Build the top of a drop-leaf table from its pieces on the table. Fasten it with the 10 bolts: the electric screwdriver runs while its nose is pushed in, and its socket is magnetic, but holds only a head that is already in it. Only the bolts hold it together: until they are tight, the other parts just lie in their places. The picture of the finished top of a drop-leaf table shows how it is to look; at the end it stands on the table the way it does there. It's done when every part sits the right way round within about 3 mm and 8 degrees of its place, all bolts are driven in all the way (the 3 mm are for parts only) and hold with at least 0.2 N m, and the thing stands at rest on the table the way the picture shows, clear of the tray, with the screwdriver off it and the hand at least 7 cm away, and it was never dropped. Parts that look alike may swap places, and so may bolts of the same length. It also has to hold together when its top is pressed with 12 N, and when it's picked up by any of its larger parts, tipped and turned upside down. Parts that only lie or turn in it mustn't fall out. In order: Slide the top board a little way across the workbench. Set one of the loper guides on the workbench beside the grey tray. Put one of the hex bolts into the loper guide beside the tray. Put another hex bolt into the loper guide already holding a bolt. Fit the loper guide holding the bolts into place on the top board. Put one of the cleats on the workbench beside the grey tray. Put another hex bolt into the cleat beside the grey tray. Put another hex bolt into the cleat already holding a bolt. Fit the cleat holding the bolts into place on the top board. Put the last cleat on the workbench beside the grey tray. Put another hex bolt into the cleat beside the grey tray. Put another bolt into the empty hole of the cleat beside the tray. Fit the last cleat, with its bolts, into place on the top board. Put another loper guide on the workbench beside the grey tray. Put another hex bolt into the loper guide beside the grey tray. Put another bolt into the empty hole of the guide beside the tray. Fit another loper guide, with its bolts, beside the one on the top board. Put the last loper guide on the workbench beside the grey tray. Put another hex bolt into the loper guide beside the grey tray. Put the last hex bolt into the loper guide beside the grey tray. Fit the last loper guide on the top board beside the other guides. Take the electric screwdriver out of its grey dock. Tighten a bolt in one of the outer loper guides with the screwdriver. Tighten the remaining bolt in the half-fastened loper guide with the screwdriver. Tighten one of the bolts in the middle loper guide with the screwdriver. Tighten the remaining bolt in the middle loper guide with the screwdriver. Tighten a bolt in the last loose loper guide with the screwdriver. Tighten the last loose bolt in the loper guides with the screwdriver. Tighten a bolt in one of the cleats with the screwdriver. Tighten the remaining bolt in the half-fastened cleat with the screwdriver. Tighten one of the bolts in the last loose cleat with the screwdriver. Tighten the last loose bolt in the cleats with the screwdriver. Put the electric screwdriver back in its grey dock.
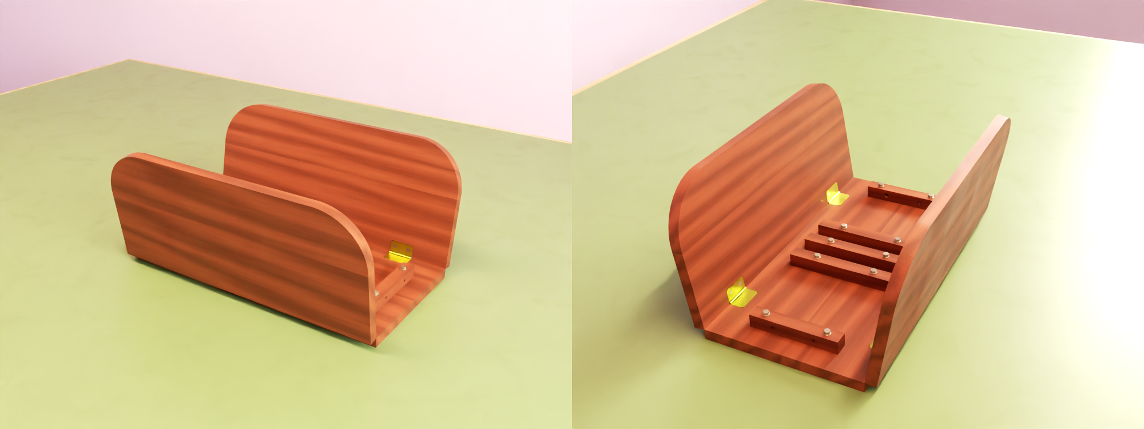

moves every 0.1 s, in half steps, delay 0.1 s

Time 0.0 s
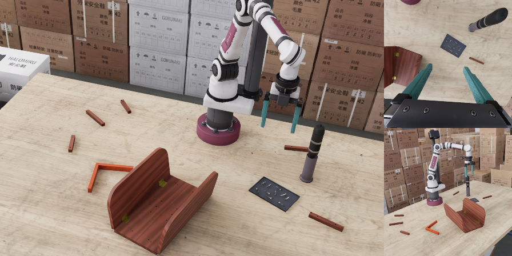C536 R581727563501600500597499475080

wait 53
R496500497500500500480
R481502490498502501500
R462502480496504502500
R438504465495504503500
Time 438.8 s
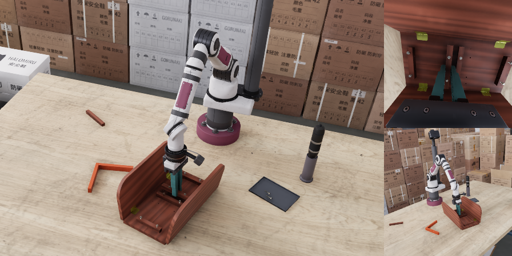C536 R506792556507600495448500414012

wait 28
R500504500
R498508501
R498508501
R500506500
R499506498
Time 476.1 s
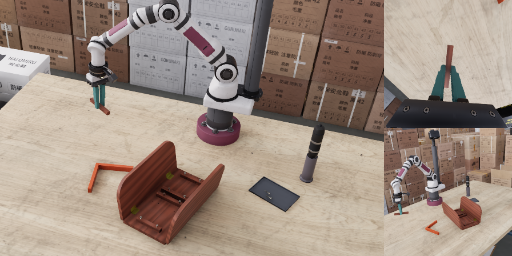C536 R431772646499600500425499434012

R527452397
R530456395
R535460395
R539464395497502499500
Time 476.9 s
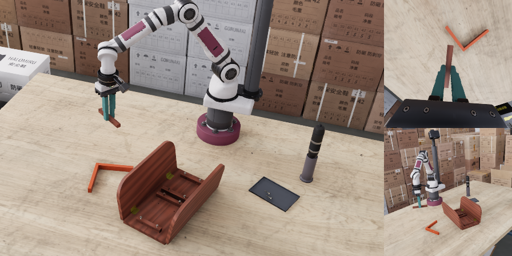C536 R446756605499600500425499434012

R562480401
R566482403
R572486405
R577488407
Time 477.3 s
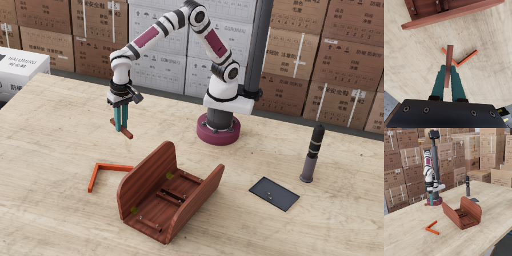C536 R459752585499600501424500435012

R582488411497502499500
R585490418
R588494423
R591496428
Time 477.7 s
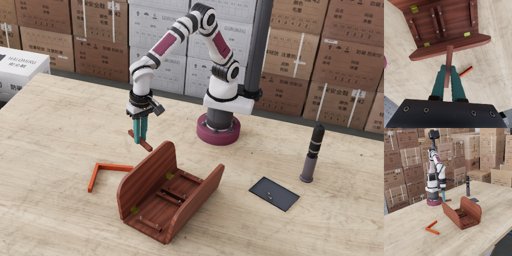C536 R476750567499600500423499436012

R596496433
R600498437
R603500442498502496500
R603504447
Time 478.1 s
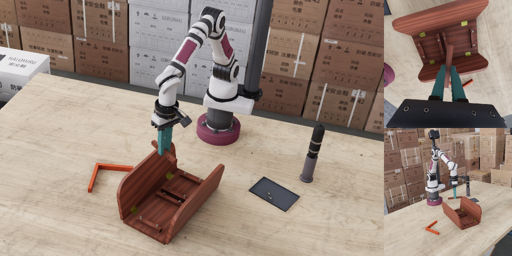C536 R496749554499600500423499436012

R608506451
R610508455
R611508461499502498500
R612510467
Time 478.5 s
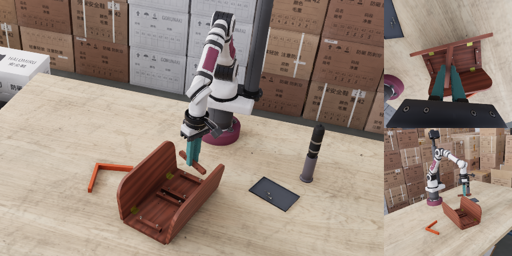C536 R518750545499600500423499437012

R615510473
R617512478
R619514484
R618518491499502498500
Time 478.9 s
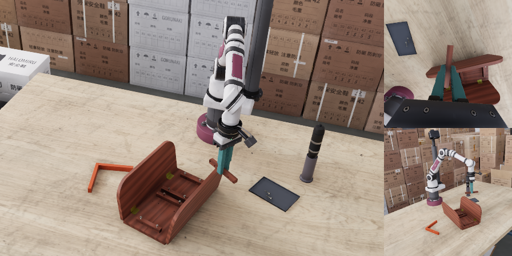C536 R541753540499600500422499437012

R618522496
R616524501
R616526506
R614528509
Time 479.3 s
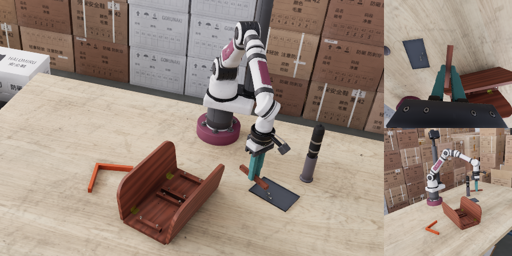C536 R565757540499600500422499438012

R613530512499502498500
R611532517
R610536523
R607540526
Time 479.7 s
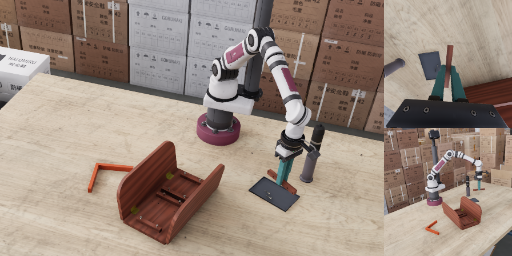C536 R588763543498600500421499439012

R605548527
R604556528
R600562526
R591572522498502496500
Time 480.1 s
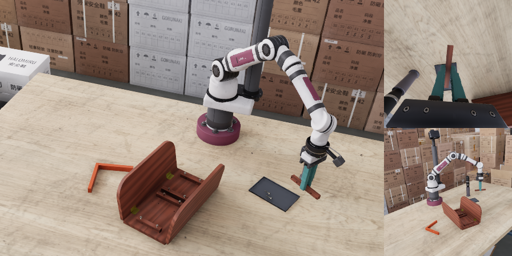C536 R609773549498600500421499439012

R581582516
R564584504
R546580496
R526562493
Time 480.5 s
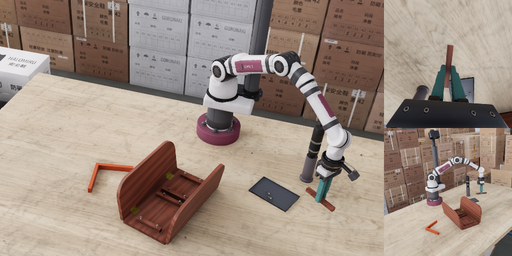C536 R624789551499600500420499439012

R512542496
R504524498
R500512500
R500508500
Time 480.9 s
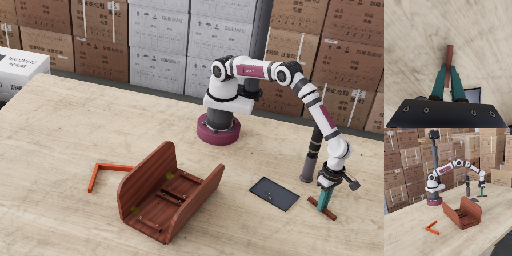C536 R626797551500600499420499439012

R500506500
hold
R500502500
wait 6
R500502500500500500532
hold
hold
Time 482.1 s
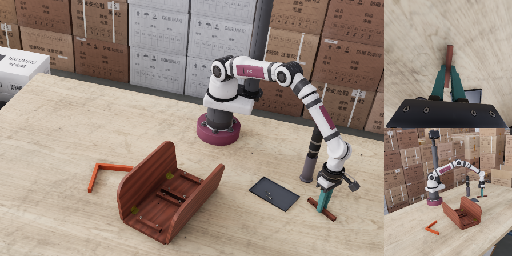C536 R626798551500600499420499439012

hold
hold
hold
hold
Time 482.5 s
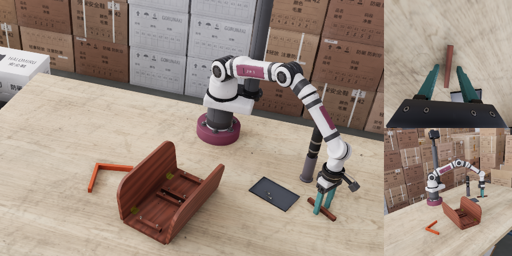C536 R626798551500600499420499439044

R493496495
R488494491
R488496491
R491500491
R492500493
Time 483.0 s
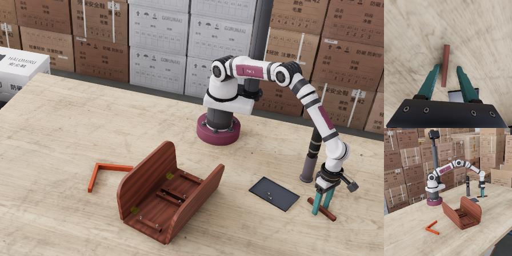C536 R624798549500600499420499439044

R493500495
R494498497
R495494496
R494490494
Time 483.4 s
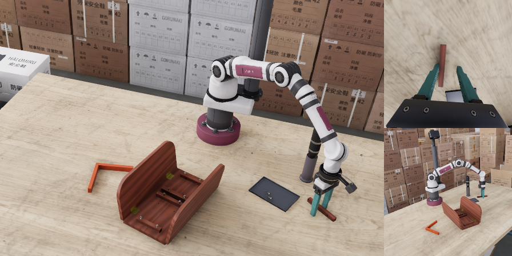C536 R623798548500600499420499439044

R492488493
R492490493
R490492494
R490496494
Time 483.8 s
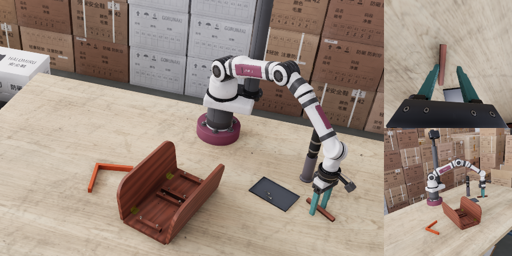C536 R621795547500600499420499439044

R490496494
R492496493
R494494494
R504490500
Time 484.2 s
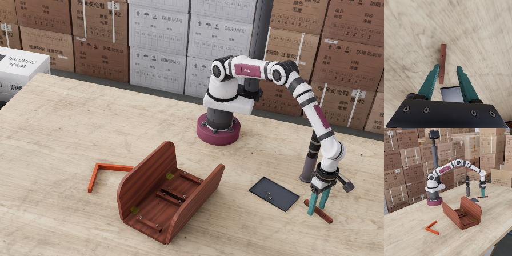C536 R619794546500600499420499439044

R514486504
R519484506
R518484504
R515486503
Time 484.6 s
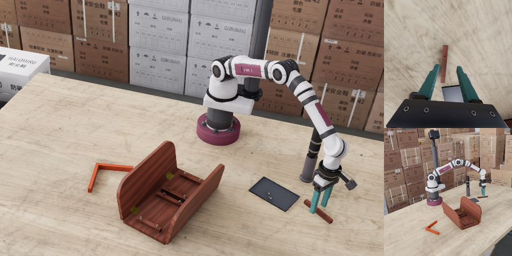C536 R621792546500600499420499439044

R513490502
hold
hold
hold
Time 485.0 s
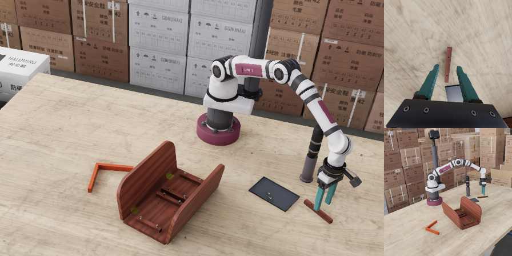C536 R624790547500600499420499439044

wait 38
R500500500500500500469
R490500503504500503500
R478500510506498506500
R455500517513494511500
R431500528518492517500
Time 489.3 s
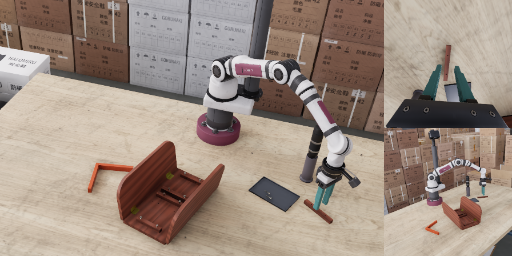C536 R622790547498600501421499439026

R414498535524490523500
R405496539528488526500
R401498540528488526500
R404498540528488526500
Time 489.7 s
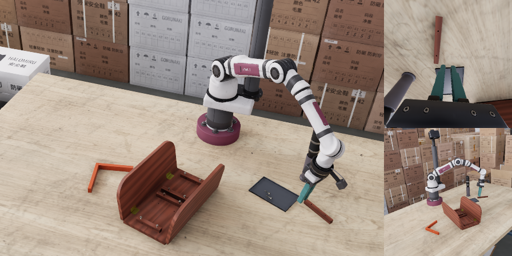C536 R606789554484597515426498433013

R415498536526490523500
R428498532524492519500
R446500522517494516500
R465500514512496509500
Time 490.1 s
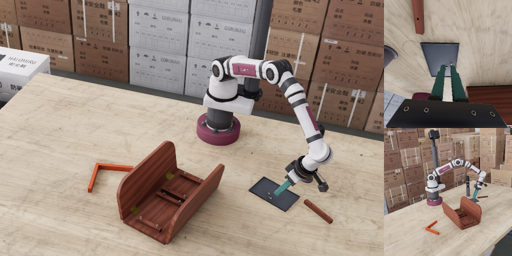C536 R588789561468590530431499428013

R481500508507498505500
hold
hold
hold
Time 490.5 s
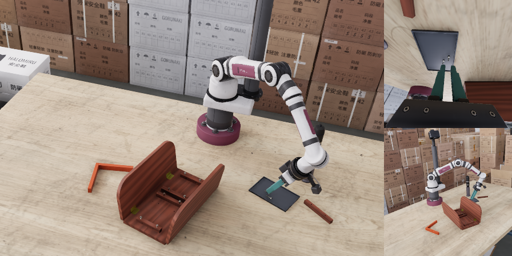C536 R583789562464587534432500426013

hold
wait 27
R500500500501496497500
R500500500503488494500
R500500500506474486500
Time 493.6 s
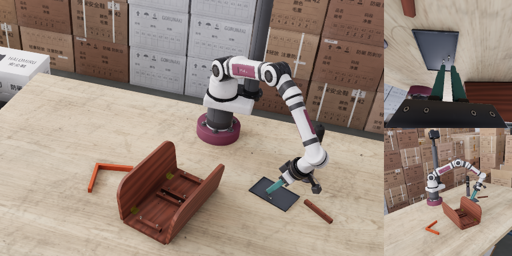C536 R583789562464587534434502425013

R501500502508460477500
R501500502509452475500
R503500501508446473500
R503500501510444472500
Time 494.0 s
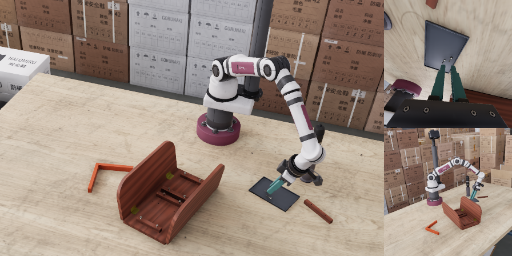C536 R584789562468590529459515410013

R503500501509444475500
R501500502507444476500
R502500504507444476500
R501500502506444477500
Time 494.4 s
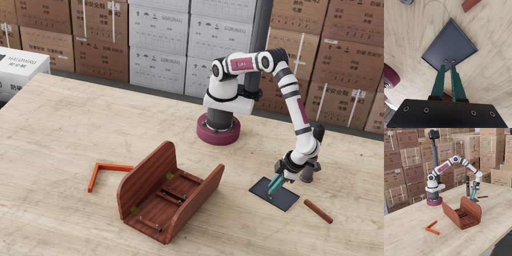C536 R584789562475594523502524403013

R503500501504442478500
R503500501504442478500
R501500502503442480500
R501500502501442481500
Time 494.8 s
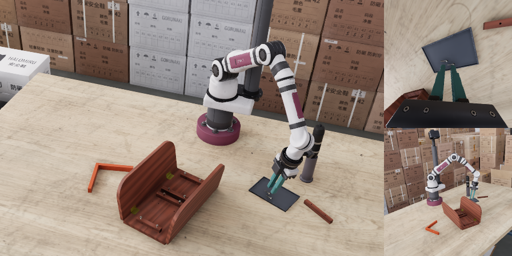C536 R585790562483597517545523414013

R501500502499442482500
R502500504499442482500
R502500504499442485500
R503500501497442486500
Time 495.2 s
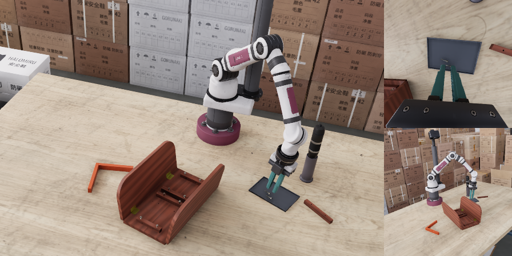C536 R586790563489599511576515436013

R503500501497442486500
R501500502495440487500
R501500502493440488500
R501500502493442488500
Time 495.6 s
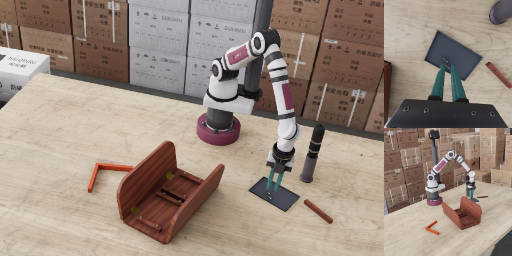C536 R587790563497600504598504479013

R503500501492442489500
R503500501491442491500
R503500501489442492500
R502500504489442492500
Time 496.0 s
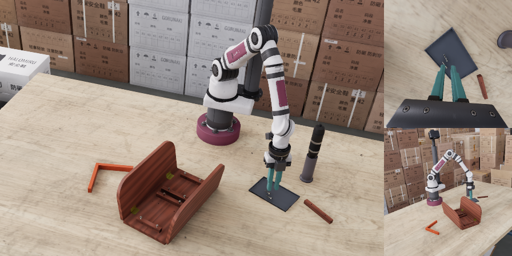C536 R588790564504600498598497520013

R502500504490442494500
R501500502488446495500
R501500502486448496500
R501500502487454498500
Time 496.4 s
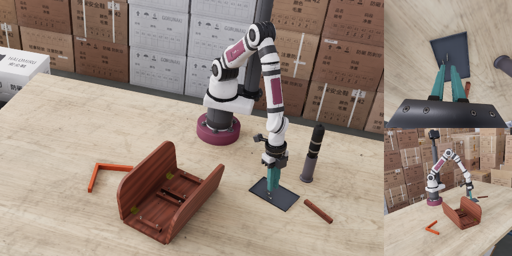C536 R588790565511599492582496557013

R501500502490462498500
R500500500492474498500
R500500500495484498500
R500500500497492499500
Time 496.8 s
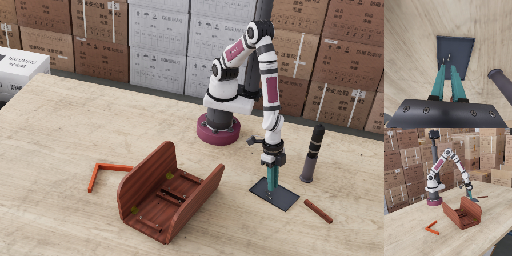C536 R588790565514598489566499575013

R500500500500496500500
hold
hold
hold
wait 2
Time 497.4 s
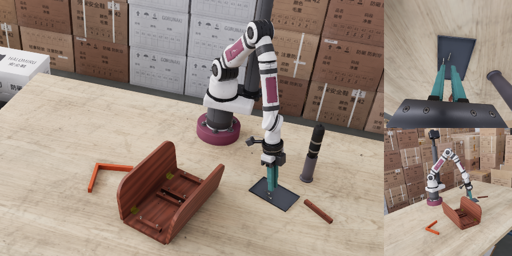C536 R588790565515598488563499577013

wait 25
R501500497
R502500490499498498500
R502500483496498497500
R501500477495496496500
R501500477495496496500
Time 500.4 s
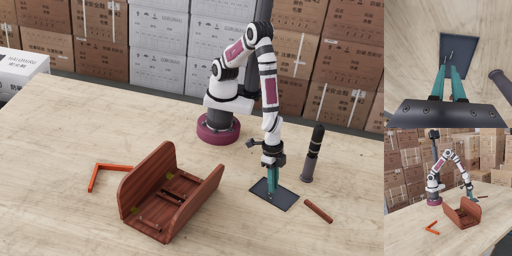C536 R589790563516598487562500578013

R502498483497498495500
R502498492
R501500497
hold
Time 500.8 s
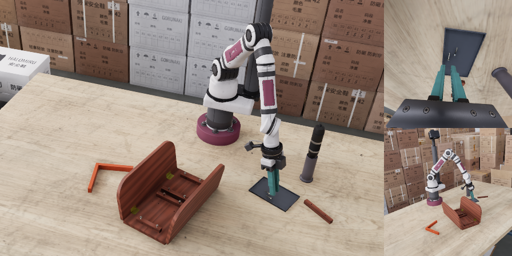C536 R589789560519597486561499579013

hold
R500500500
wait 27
R500500500500504500500
R500500500503512501500
R498500501508524502500
R498500501513536502500
